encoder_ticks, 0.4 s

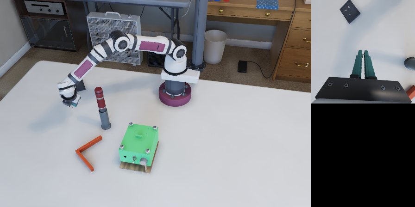R joints 46 58 64 -57 81 -46, 254 -444 850, -45 -28 -85, 5 94 -34, 6. Camera 1150 214 1787, -71 -20 -68, -24 97 -3
2572,2712,2782,1400,2969,1528,6

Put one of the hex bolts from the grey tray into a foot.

2418,2764,2706,1253,3135,1458,3
